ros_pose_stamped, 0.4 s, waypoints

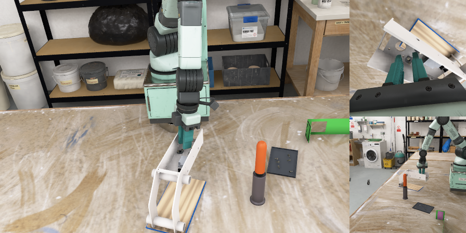R 371 34 919, 6 -12 -99, 89 46 0, 22. Camera 1247 88 1579, -84 -8 -54, -4 100 -8
pose: {position: {x: 0.3710, y: 0.0345, z: 0.9191}, orientation: {x: 0.520, y: 0.851, z: -0.036, w: 0.054}}
gripper: {position: 0.0223}

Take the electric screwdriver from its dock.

pose: {position: {x: 0.3715, y: 0.0343, z: 0.9268}, orientation: {x: 0.520, y: 0.851, z: -0.036, w: 0.055}}
gripper: {position: 0.0222}
